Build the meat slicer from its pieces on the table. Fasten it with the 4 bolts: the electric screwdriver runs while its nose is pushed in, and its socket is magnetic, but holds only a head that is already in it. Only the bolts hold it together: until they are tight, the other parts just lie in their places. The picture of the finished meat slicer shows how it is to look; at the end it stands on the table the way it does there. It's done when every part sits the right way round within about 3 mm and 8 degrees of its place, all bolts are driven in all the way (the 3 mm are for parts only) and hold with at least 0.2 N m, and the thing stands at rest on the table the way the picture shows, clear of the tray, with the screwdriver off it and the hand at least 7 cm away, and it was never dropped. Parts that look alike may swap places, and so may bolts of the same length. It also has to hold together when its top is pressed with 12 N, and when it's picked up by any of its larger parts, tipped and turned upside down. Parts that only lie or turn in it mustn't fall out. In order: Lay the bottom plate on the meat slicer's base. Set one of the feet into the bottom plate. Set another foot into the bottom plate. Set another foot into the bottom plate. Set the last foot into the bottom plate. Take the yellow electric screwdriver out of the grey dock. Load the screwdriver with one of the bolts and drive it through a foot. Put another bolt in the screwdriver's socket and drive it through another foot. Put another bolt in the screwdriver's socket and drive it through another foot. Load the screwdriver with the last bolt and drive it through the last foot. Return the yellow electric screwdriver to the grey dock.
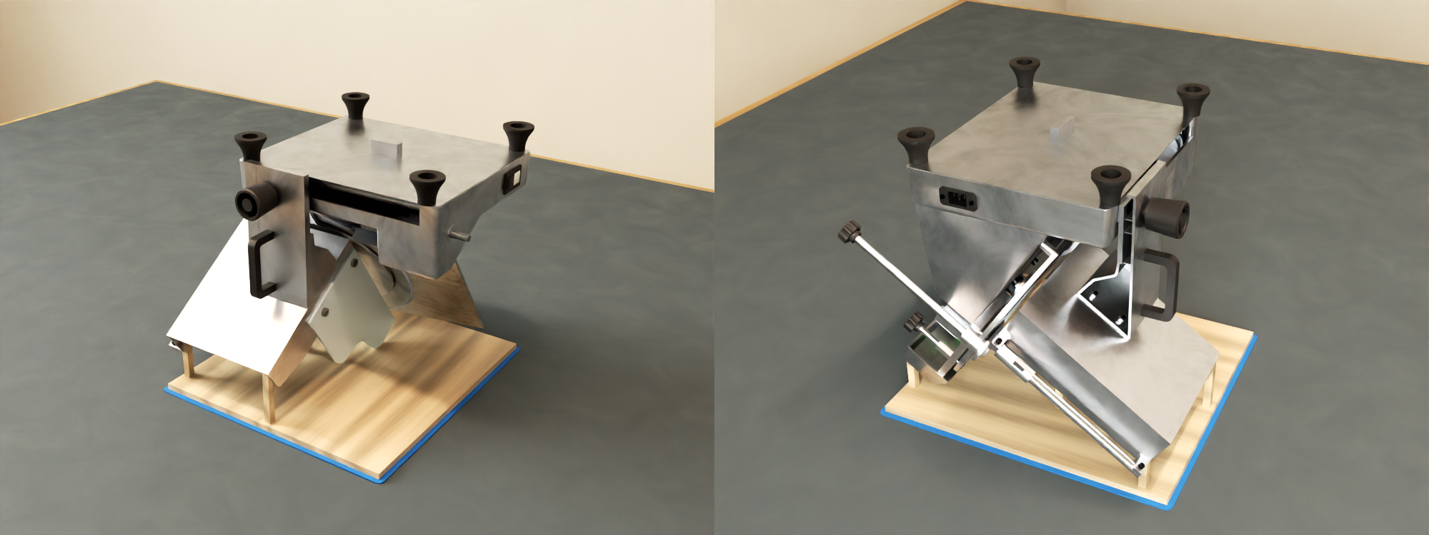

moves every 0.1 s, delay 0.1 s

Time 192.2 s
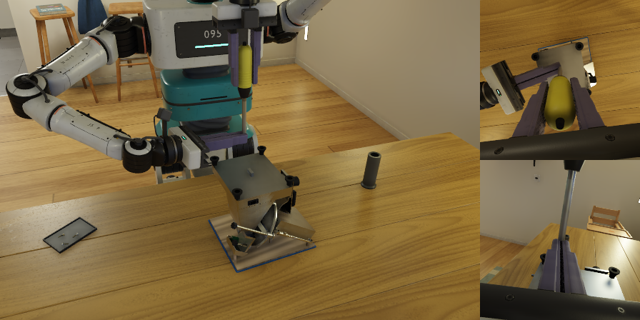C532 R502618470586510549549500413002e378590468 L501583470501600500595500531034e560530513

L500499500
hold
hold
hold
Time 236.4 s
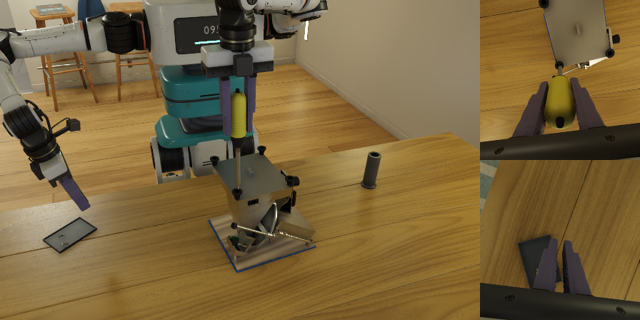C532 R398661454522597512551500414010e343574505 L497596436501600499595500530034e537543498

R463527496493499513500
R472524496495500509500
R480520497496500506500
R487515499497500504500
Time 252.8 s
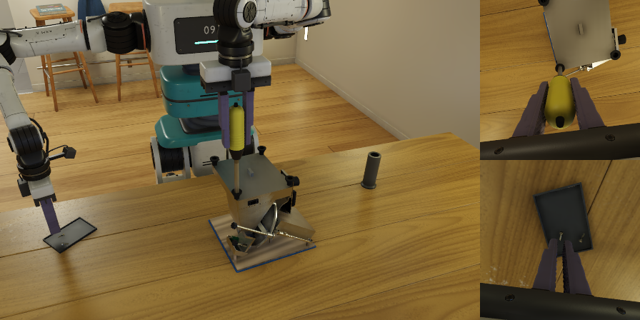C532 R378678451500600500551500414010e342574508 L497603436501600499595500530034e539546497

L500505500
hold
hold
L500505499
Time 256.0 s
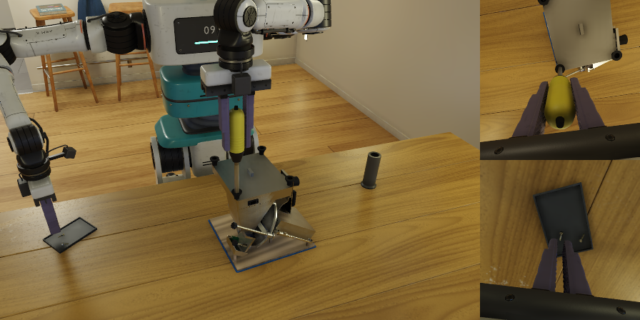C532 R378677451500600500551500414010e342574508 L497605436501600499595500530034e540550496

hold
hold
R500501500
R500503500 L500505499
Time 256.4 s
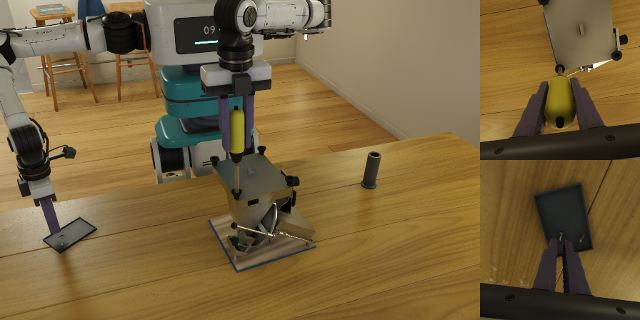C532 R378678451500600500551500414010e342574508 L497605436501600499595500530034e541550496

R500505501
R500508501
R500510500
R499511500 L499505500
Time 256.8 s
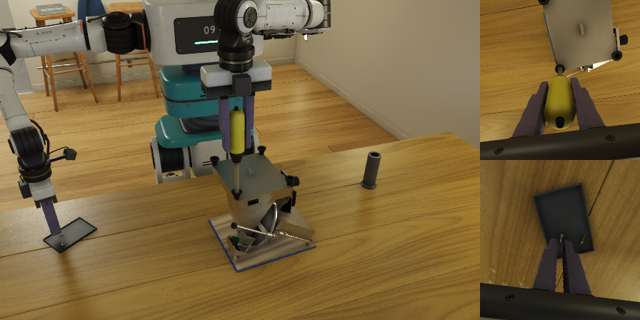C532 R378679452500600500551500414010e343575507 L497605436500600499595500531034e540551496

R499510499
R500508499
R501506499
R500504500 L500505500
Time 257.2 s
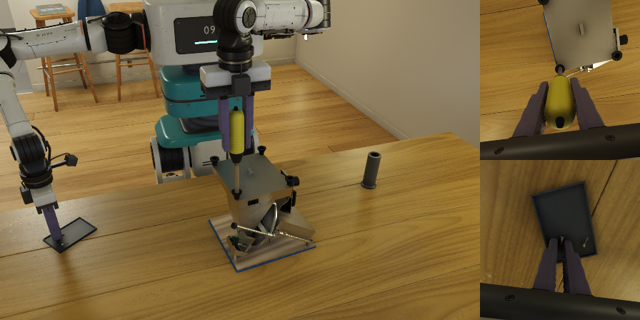C532 R378684452500600500551500414010e343576505 L497605436501600499595499531034e540551496

R500502500
hold
L500506499501500500500
R500502500500500500491
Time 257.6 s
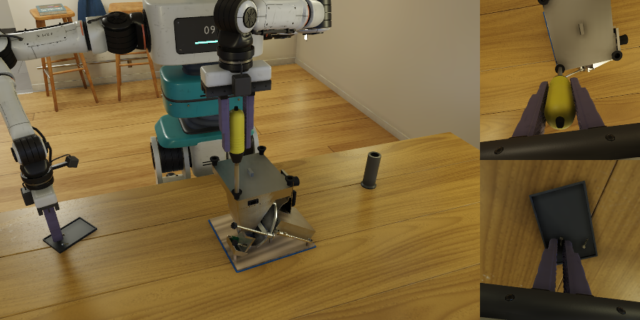C532 R378684452500600500551500414010e344576505 L497605436501600499595500531034e541551496

hold
L499506500
hold
hold
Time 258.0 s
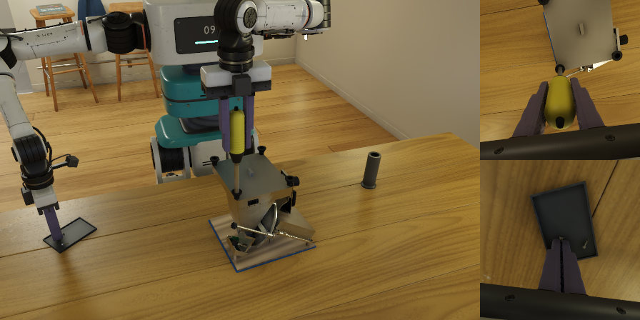C532 R378684452500600499551499414002e343576505 L497605436501600499595500531034e540551496

hold
hold
hold
hold
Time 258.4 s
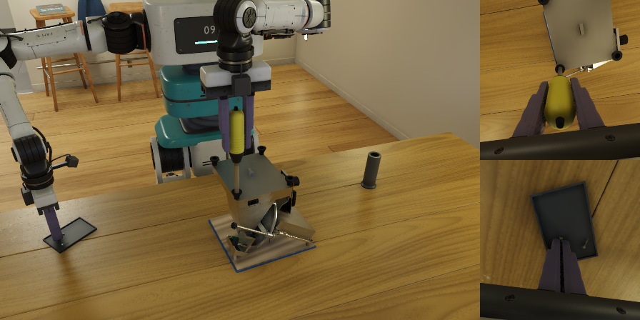C532 R378684452500600500551499414002e343576505 L497605436501600499595500531034e540551496

hold
hold
hold
hold
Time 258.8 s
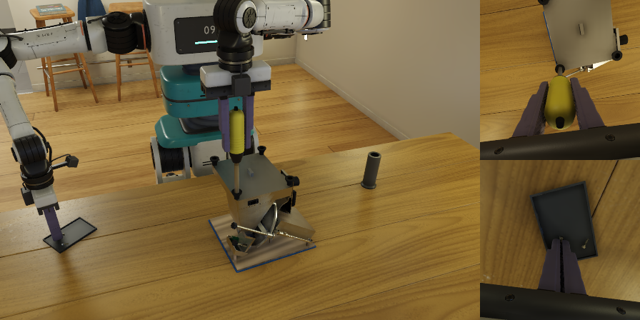C532 R378684452500600500551499414002e344576505 L497605436501600499595500531034e540551496

hold
hold
hold
hold
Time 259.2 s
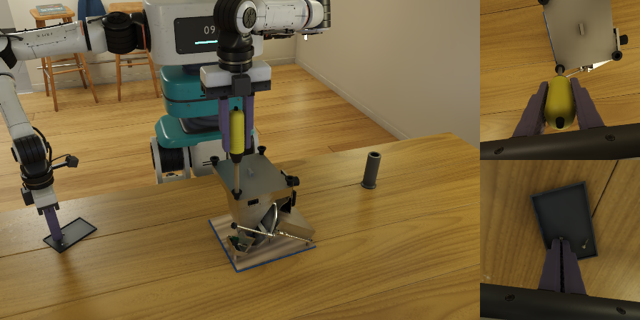C532 R378684452500600500551499414002e343576505 L497605436501600499595500531034e540551496

hold
hold
hold
hold
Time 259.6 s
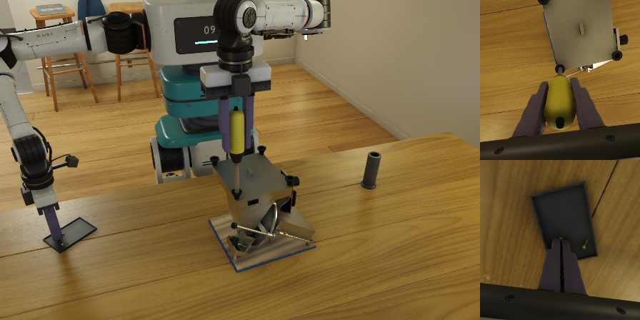C532 R378684452500600500551499414002e343576505 L497605436501600499595500531034e540551496

hold
hold
hold
hold
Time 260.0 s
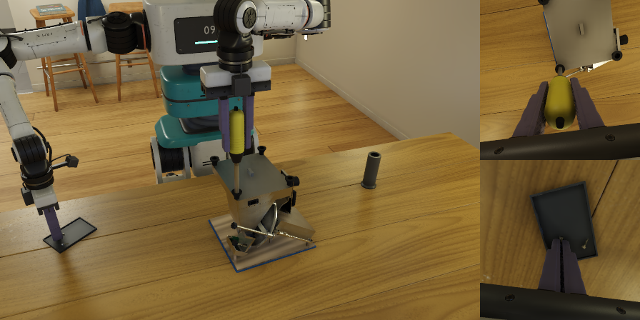C532 R378684452500600500551499414002e344576505 L497605436501600499595500531034e540551496

hold
hold
hold
hold
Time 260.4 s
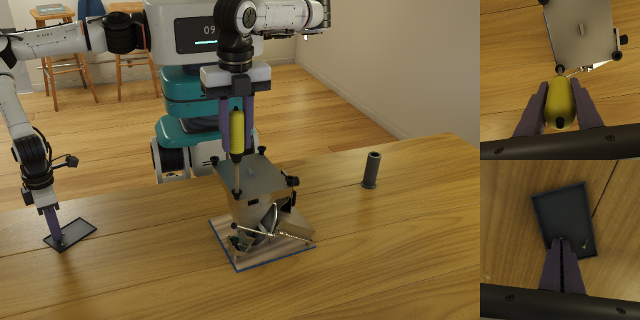C532 R378684452500600500551499414002e343576505 L497606436501600499595500531034e540551496

hold
hold
hold
hold
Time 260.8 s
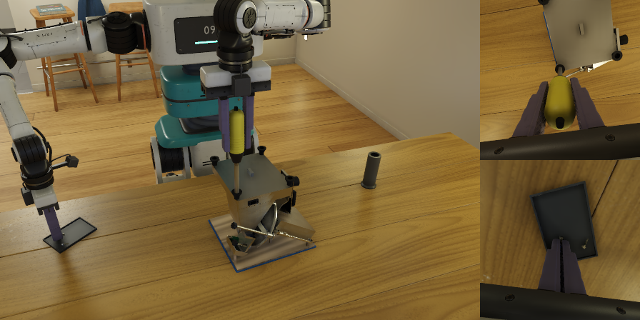C532 R378684452500600500551499414002e343576505 L497606436501600499595500531034e540551496

hold
hold
hold
hold
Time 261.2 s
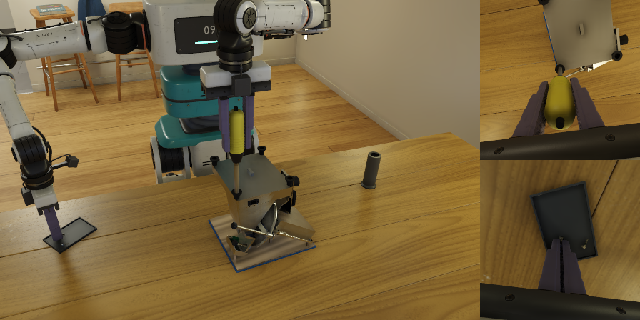C532 R378684452500600500551499414002e343576505 L497606436501600499595500531034e540551496

R500501499 L500505500
R500499500 L500503500
R501495500 L500500500
R503489500501500500500 L500494500
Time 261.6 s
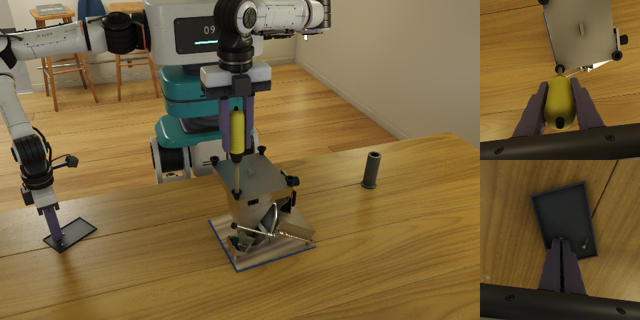C532 R378684452500600500551500414002e343576505 L497605436501600499595500531034e540551496

R507483500502500498500 L500489501
R513477501503500496500 L500481503
R520472503504500493500 L501474507
R529469505506501490500 L502470514
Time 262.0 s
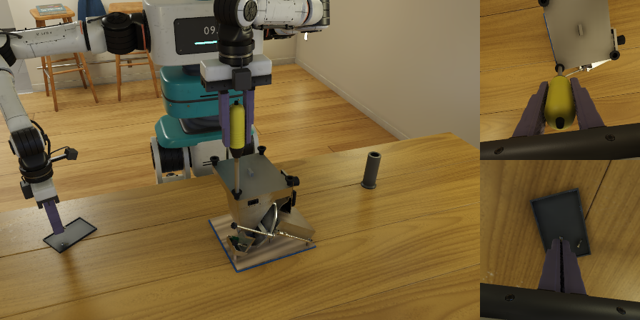C532 R381677452503600502551500414002e343575507 L497601436500600500595500531034e539549496

R538468504507500488500 L503468520
R543469505509500487500 L503465527
R545470506509500485500 L503465532e519475515
R547472506509500485500 L504468536e520470520
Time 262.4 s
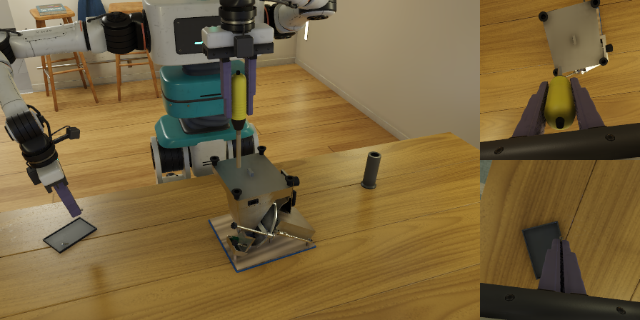C532 R396663454520597512551500414002e343574505 L498587444501600499595500531034e544541500

R548473506509500485500 L504471539e520470523
R548474506509500485500 L504476537e518476522
R547475506509500485500 L504481532e515479521
R548476506509501485500 L504488526e511484518
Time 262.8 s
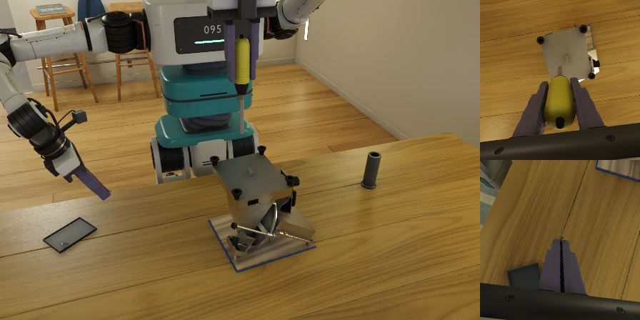C532 R417651456541588524551500414002e346575499 L500575460501600499595500531034e553529509

R549477506509501484500 L504493518
R549478507509500484500 L503497510
R549479508509500485500e512503483 L501499505
R550479508509501485500
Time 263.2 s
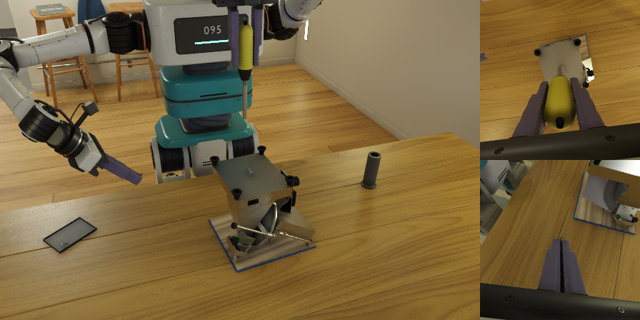C532 R438641459559573535551500414002e351577492 L501572469501600499595500531034e557525514

R550478508509501485500 L500500501
R549480508509500485500
R550480507508501484500
R550481508508501484500e519512483
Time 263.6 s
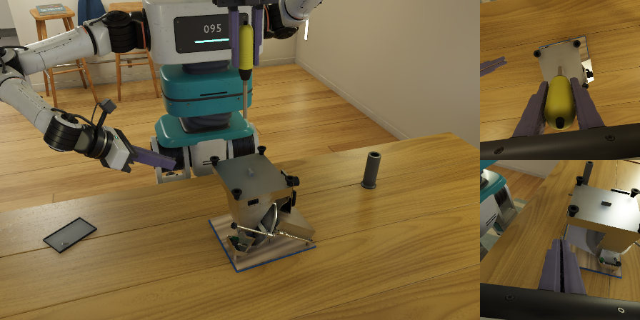C532 R460632462573553544551501414002e357581484 L501572469501600500595500531034e558524514

R549481508509501485500
R549481508509501486500
R547483509508500486500 L500499500
R543485510506500487500
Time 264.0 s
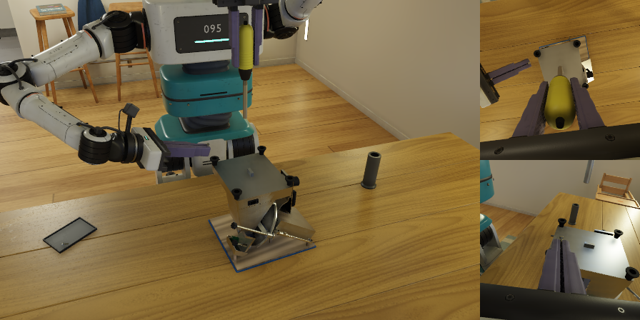C532 R482623465583529548550501414002e367587476 L501572469501600499595500531034e558524514

R538487509505501490500
R530491508504501493500e517511492
R521495506503501496500
R513498504
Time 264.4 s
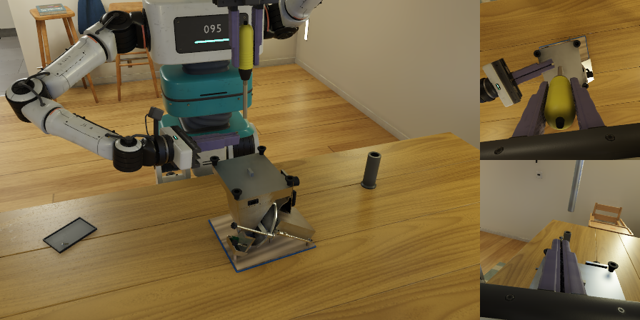C532 R498618469586512550550500414002e376595471 L501572469501600500595500531034e558524514

R506499503500500499500
R502500502
hold
R500500500
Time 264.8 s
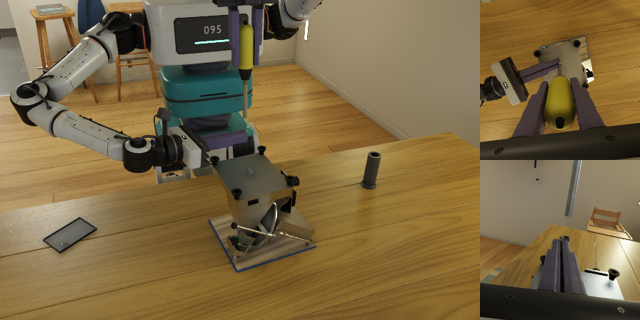C532 R502617470586509550550500413002e378596470 L501572469501600499595500531034e558525514

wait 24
L500500500
L500502501
L500505501
L500508502
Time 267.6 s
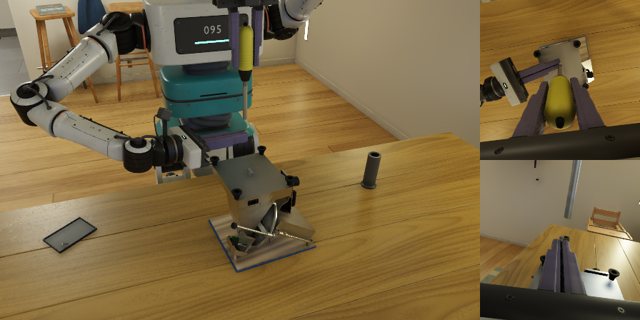C532 R502617470586509550550500413002e378596470 L501573469501600499595500531034e558525514

L500510502
L500511502
L500511502
L500509502
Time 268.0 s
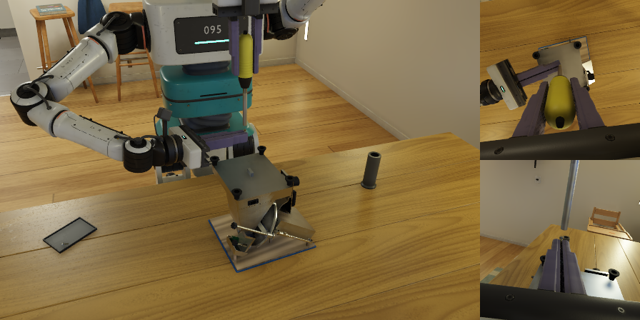C532 R502617470586509550550500413002e378596470 L501578470501600499595500531034e560526514

L500507502
L500505501
R500499500 L500504500e501499501
L500505500
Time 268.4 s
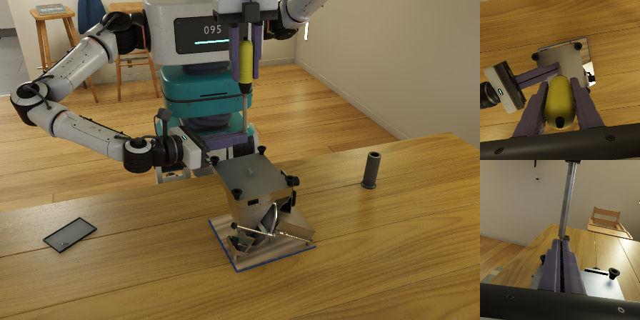C532 R502618470586510550550500413002e378596470 L501581471500600499595500531034e561528513

L500506500
L500507500
L500507500
L500507500
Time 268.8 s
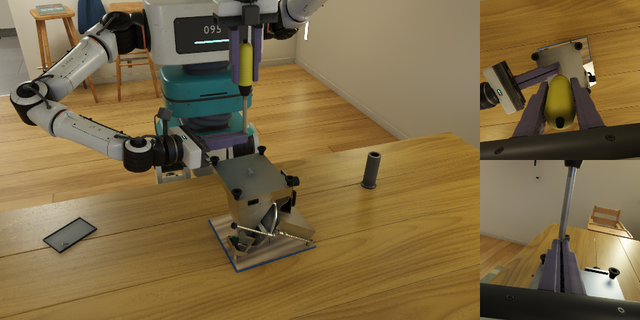C532 R502618470586511550550500413001e378596470 L501582470501600499595500531034e561528514

L500507500
hold
L500505501
hold
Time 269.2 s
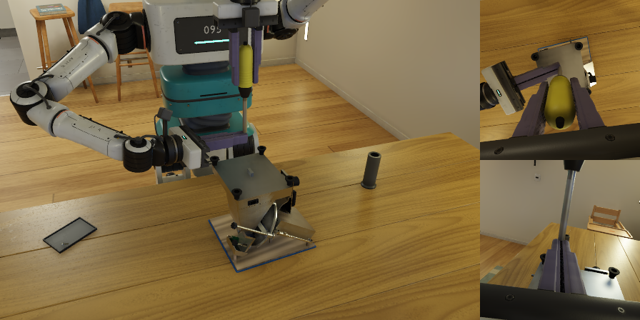C532 R502618470586511549550500413002e378596470 L501583470500600499595500531034e562528513

hold
hold
hold
hold
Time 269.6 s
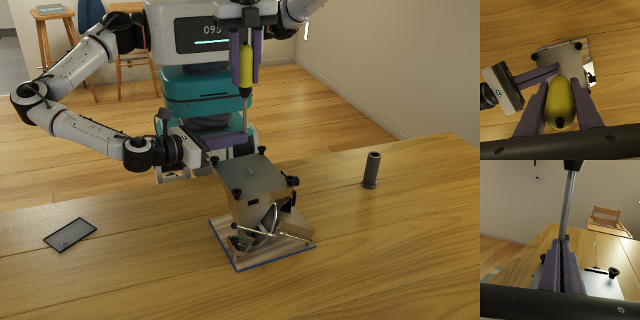C532 R502618470586511550550500413002e378596470 L501583470501600499595500531034e561528513

hold
hold
hold
L500503500
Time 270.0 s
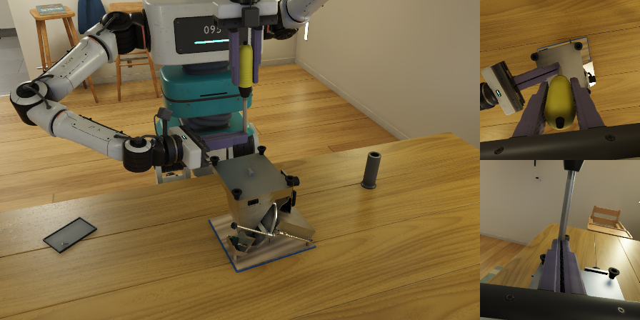C532 R502618470586511550550500413002e378596470 L501583470501600499595499531034e561528513

L499500500
R500498500501500499514 L499499501
R500499500 L499500501
hold
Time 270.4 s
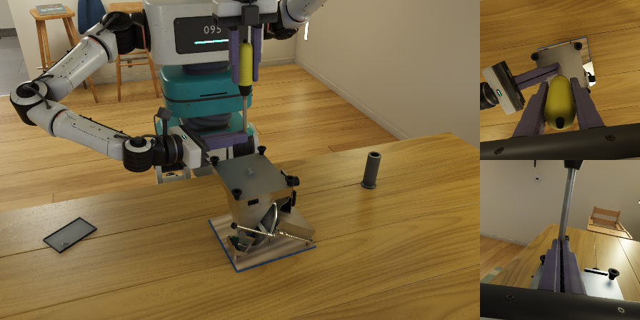C532 R502617470586510550550500413002e378596470 L501582470501600499595499531034e561528513

hold
hold
hold
L500498500
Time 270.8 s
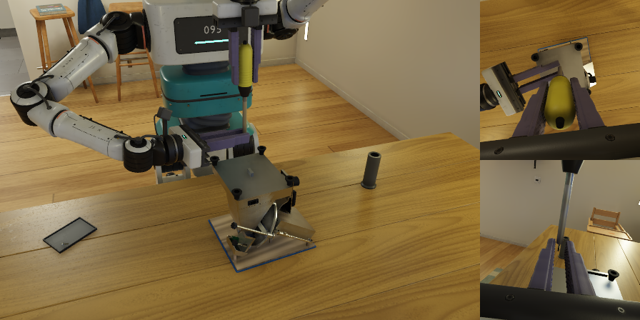C532 R502617470586509550550500413016e378596470 L501582471501600500595500531034e561528513

L500496500
L499494500
L499491500
L500489500
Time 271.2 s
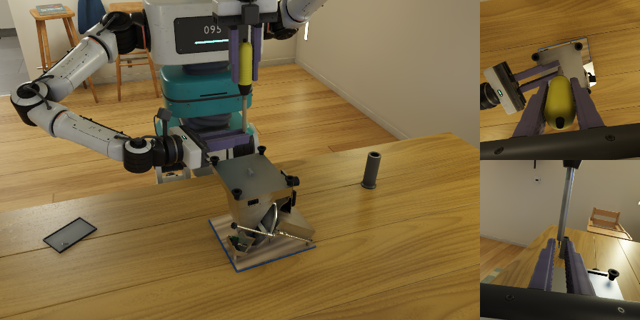C532 R502617470586509550550500413016e378596470 L501581470501600500595500531034e561528513

L500488500
L500489500
L500491500
L500495500
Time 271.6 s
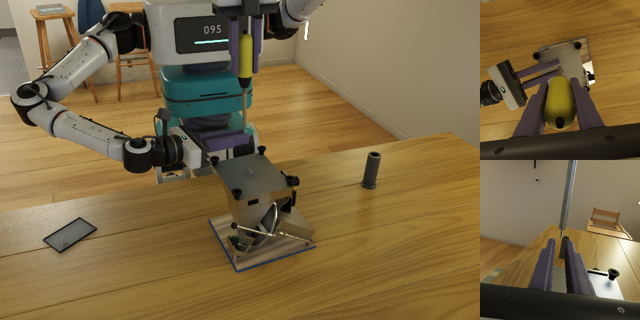C532 R502617470586509550550500413016e378596471 L501576470501600499595500531034e560526514

L500497500
hold
hold
hold
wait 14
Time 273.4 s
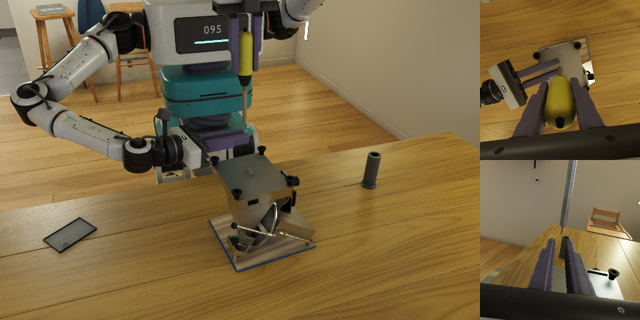C532 R502617470586509550550500413016e378596471 L501576470501600499595500531034e559526514

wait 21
R499500500
R497499499
R493499498499500501494 L499500500
R486500495498500503500 L496502500
R479502491497499506500 L492506501
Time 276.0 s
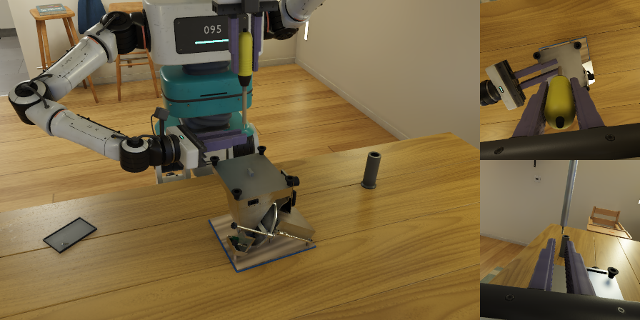C532 R501617470586510549550500413016e377595471 L501576470501600499595500531034e559526514

R470507487494499512500 L486512500
R462513486491499518500 L481517500e489502494
R457517486488500524500 L476521500
R454519485486502528500 L473523501
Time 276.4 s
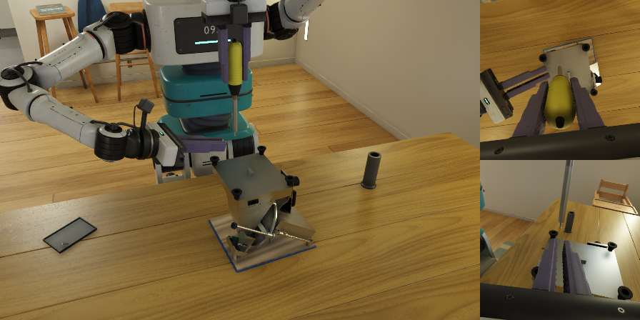C532 R488620465583529548550501414010e370587473 L495581470501600500595499531034e556527512

R454520486487507529500e480466512 L475524500
R456520487490513528500 L480522500
R462518488493520525500 L486517500
R466517488495526522500 L491513500
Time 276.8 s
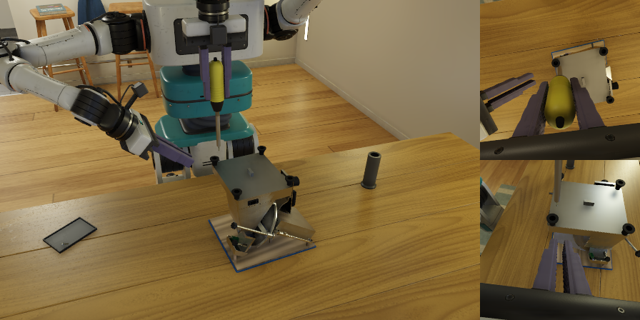C532 R466630458564571528535505407010e361574479 L484593470501600500595499531034e550530507

R468515489498530520500 L496508500
R468514489501533518500 L499503501
R468514490503534517500 L500501501
R467513492505534516500
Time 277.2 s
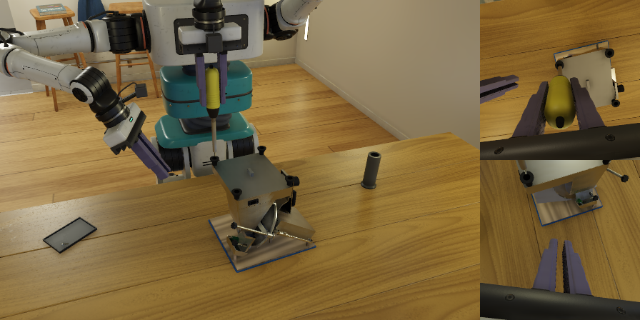C532 R452636454548588501488508401010e354570487 L483596471501600499595500530034e548532506

R467514494507535514500
R468514495508535513500
R468514495509535511500e501496498
R469515496510535510500 L500499500e500497501
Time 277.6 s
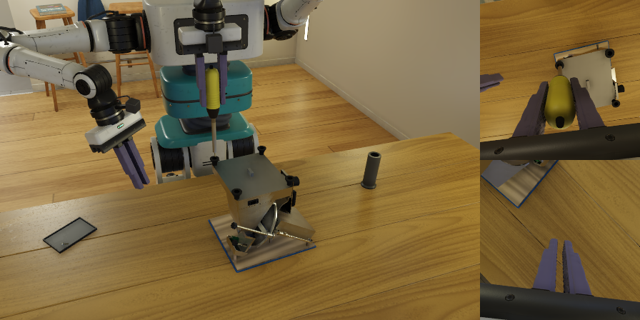C532 R438642451526596492439510422010e352569489 L482596471501600499595500530034e549532506

R469516497510536508500e500500501
R469517497510536506500
R470513497510536503500
R470515500510537502500
